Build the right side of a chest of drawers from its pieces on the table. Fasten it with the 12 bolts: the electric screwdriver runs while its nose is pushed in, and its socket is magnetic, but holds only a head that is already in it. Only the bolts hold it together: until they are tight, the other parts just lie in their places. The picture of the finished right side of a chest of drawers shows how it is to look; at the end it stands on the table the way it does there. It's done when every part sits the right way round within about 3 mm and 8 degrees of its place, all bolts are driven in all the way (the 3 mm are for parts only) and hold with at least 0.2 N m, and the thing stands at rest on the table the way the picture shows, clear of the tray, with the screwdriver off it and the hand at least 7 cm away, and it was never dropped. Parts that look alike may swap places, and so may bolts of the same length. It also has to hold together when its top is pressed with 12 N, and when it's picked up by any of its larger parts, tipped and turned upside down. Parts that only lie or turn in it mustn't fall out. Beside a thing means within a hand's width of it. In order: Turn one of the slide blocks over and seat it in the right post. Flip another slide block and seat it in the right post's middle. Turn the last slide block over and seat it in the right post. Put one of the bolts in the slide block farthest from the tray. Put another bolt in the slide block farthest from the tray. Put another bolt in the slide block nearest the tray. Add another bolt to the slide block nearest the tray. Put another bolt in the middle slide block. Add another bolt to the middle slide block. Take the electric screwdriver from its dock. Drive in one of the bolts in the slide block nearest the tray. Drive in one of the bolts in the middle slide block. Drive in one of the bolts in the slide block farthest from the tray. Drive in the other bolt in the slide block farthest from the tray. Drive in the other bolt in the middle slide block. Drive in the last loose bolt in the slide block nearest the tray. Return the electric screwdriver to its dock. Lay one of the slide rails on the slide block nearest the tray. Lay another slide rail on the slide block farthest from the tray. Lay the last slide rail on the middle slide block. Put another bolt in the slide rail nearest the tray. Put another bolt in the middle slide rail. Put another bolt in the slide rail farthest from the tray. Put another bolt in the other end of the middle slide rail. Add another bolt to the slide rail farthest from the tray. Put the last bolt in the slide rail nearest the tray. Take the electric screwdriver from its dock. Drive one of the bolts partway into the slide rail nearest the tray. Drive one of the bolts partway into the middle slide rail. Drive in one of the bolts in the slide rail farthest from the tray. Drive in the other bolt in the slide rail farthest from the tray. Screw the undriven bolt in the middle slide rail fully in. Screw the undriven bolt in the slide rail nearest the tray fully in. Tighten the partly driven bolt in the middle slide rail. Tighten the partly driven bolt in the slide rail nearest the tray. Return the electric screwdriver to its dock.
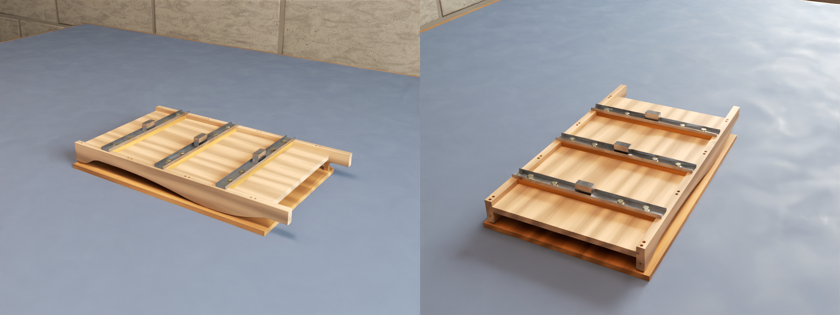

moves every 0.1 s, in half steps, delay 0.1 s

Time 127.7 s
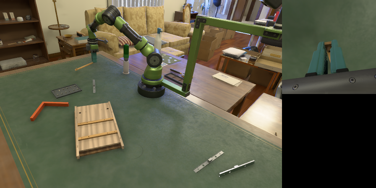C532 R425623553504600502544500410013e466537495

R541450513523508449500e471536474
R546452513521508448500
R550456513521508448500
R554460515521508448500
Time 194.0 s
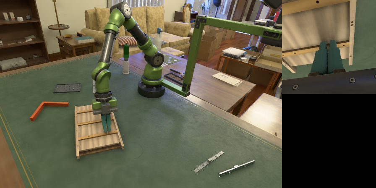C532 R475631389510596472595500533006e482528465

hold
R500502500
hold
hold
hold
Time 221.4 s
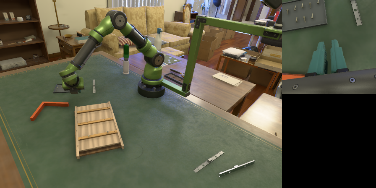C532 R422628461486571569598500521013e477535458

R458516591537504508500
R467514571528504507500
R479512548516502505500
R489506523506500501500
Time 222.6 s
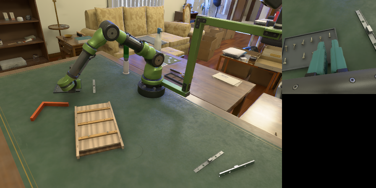C532 R413631480485551585598500518013e470546454

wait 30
R499502509502502501500
R497504521502506501496
R493508535500510500500
R492510546500512500500
R492514549500510500505
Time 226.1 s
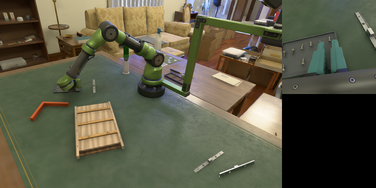C532 R412632485488550586599500514013e468547456

R495518541
R497520528
R500518516
R500512507e492506509
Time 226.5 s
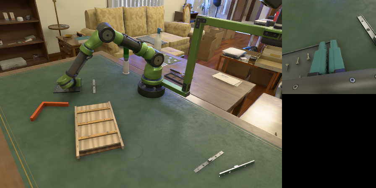C532 R411636493492550586600500509008e465549459

R500506500
hold
hold
R500504500500500500492
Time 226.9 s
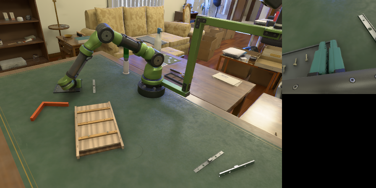C532 R411638494492550586600500509008e464550460

hold
hold
hold
R501504498498500499500
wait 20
R501498498
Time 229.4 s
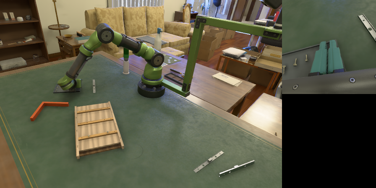C532 R411638494492550586600500509006e464550460

R502492497
R509476489494500499500
R520460474487498499500
R534452457474496496500
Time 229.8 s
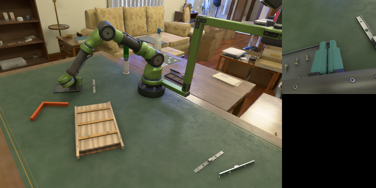C532 R412634492492553584600500509006e465548460

R545450443464494495500
R552454435456492495500
R556462428453492493500
R558470425452492491500
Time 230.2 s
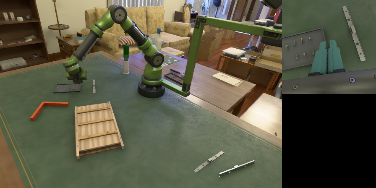C532 R422624479489575566599500515006e477530468

R559476423452492491500
R560482422452492491500
R560486422453492489500
R560492422452492488500
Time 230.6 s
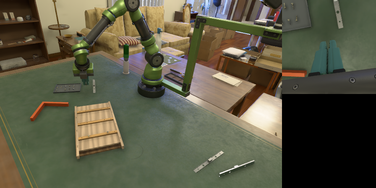C532 R435619463492593535598500522006e490519477

R561498420452492488500
R561502420453492486500
R561506420453492486500
R557514422454492487500
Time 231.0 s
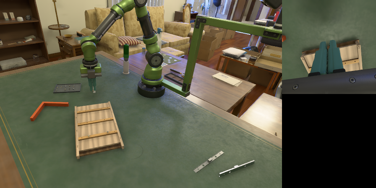C532 R449618445500600500596500528006e498515482

R553520425459492487500
R542520441469494489500
R528516461482498492500
R517510480490500497500
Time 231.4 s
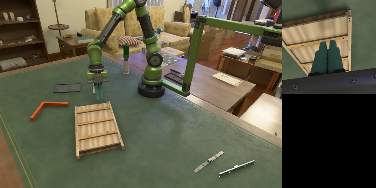C532 R459622431509596474595500532006e498515484

hold
hold
hold
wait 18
R500508500
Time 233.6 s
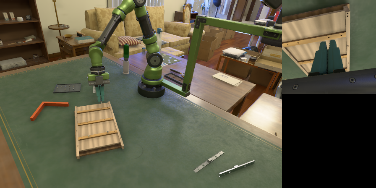C532 R460623430509595471595500532006e497515484

R500518500
R500526500
R500530500
R500526500
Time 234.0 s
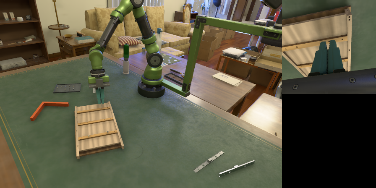C532 R460627430509595471595500532006e494516484

R500514500
R500506500
R501504498
R500504500500498500500
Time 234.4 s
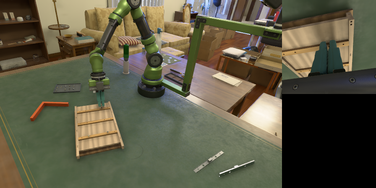C532 R461630430509595471595500532006e491518483

hold
R499500502
hold
R500502500
hold
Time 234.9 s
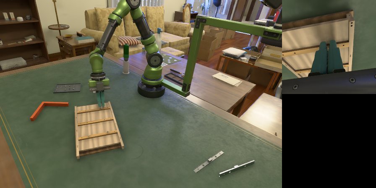C532 R461631430510595472594500533006e491518483

hold
R501502498
R503502499
hold
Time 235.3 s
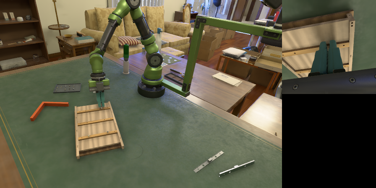C532 R461631430510595471594500533006e491518483

R502500501
R502502501
hold
hold
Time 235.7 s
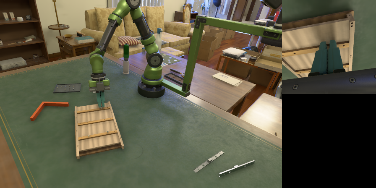C532 R461631430509595471594501533006e491518483

hold
hold
hold
hold
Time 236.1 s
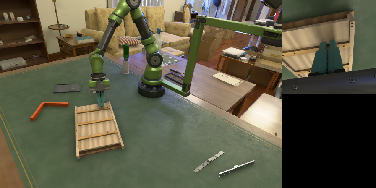C532 R461631430509595471594501533006e491518483

hold
hold
hold
hold
hold
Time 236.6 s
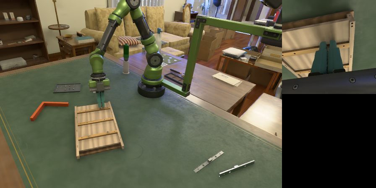C532 R461631430509595471594501533006e491518483

hold
hold
hold
hold
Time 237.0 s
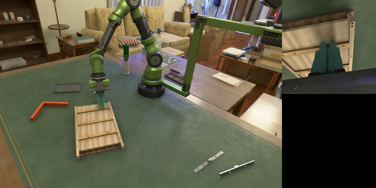C532 R461631430509595471594501533006e491518483

hold
hold
hold
hold
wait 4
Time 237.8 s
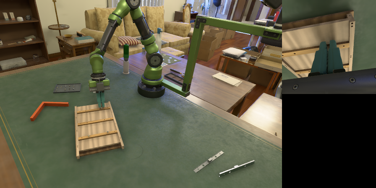C532 R461631430509595471594501533006e491518483

hold
hold
hold
hold
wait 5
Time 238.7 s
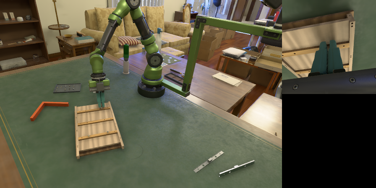C532 R461631430509595471594501533006e491518483

hold
hold
hold
hold
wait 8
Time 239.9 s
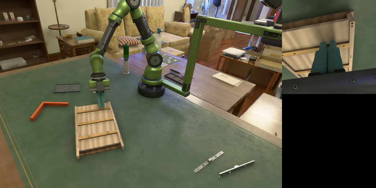C532 R461631430509595471594501533006e491518483

hold
hold
hold
hold
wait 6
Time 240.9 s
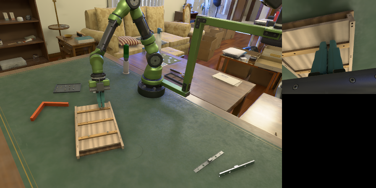C532 R461631430509595471594501533006e491518483

hold
R500502500
R500504500501500498515
R498502499501500498504
R498500499500500500500
R498496499
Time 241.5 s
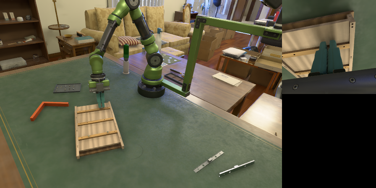C532 R461632430510595472594500533006e490518483

R499488502
R487478506505500503500
R469472514513500505500
R445474526525500508500
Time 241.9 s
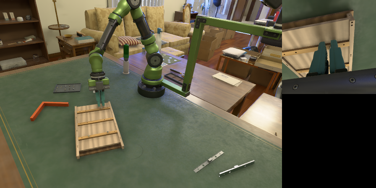C532 R459629430509596473594500533010e492517483

R422482538539500513503
R406490545548498517500
R400496548553498517500
R400502548553500520500
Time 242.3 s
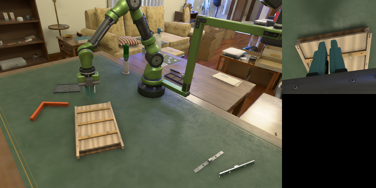C532 R444625438500600499594500534010e490519477

R398506547555500521500
R398508547555498521500
R401510546555498521500e451566437
R401514546555498521500
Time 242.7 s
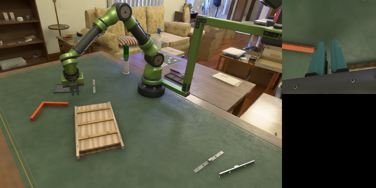C532 R422625448486591539594500534013e481529464

R401518546553498520500
R406520542551498520500
R412520539547498518500
R434518529534498513500
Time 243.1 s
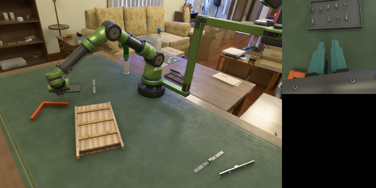C532 R400629458474566571594500534013e471548450

R458514520521498508500
R478510510
hold
hold
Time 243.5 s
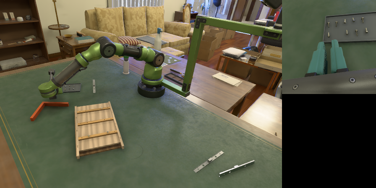C532 R390631462470550581594500535013e467562445

hold
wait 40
R499500502
R496502514502498501500
R490504529502496501496
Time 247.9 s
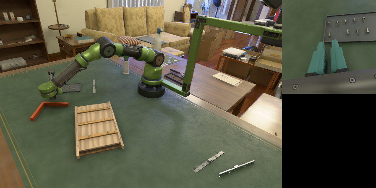C532 R390632462470551581594500535013e467562445

R484508544500496500500
R482512550
R484514544500498500505
R488516532500496500500
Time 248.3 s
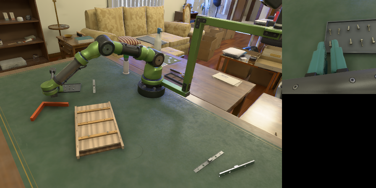C532 R387633470468550580593500537013e465561449

R493514519500490500500
R499510509500486500500
R502506504500484500500
R503506502500486500500
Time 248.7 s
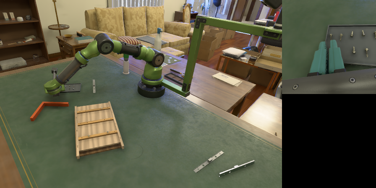C532 R385636476462550578590500544008e464559451

R502506501
R500506500
hold
hold
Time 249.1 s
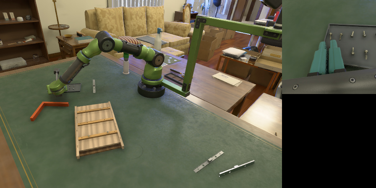C532 R386638476457550576587500549008e465557451

R502502501500500500492
hold
R501502498
hold
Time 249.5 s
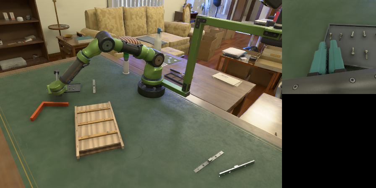C532 R386638476457550576587500549008e465557451

hold
hold
R500502500
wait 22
R500498500
R501492498
R510478492495500497500
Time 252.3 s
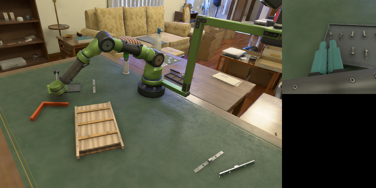C532 R386637476457550576587500549006e465557451

R521462480488502493500
R536452466478504487500
R551450453466506482500
R560454445461506479500
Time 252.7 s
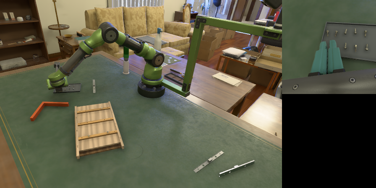C532 R392629470462562569588500548006e469548454

R565460441458506477500
R567468437458508477500
R567474437458508477500
R570482437455508478500
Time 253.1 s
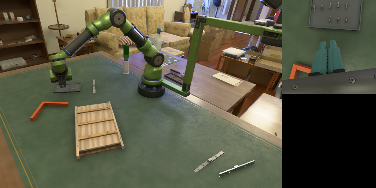C532 R406620457477585547590500544006e476533463

R570488437455508478500
R571492435456506481500
R573498434456506481500e516476544
R572504436454506480500
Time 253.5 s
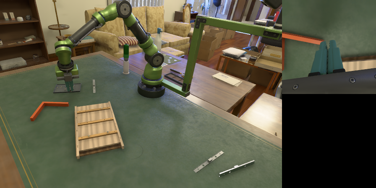C532 R421618443492598517592501539006e482526471

R570508437454508480500
R568512436457508482500
R563518440460506486500
R551520453469504489500
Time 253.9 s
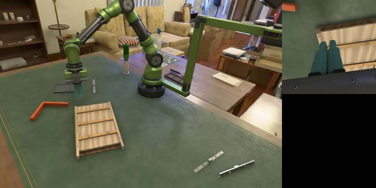C532 R437620429506599484594500534006e484522479

R533516471481502493500
R516510484
R506504494
hold
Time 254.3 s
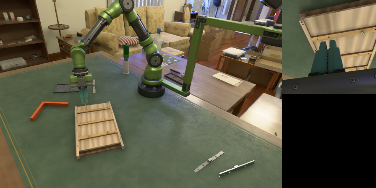C532 R443623423509596472594500533006e484522482

hold
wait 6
R500500500498500499500
hold
hold
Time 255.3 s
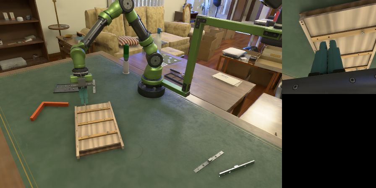C532 R443623423510595472594500533006e484522482

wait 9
R500506500
R500514500
R500524500
R500530500
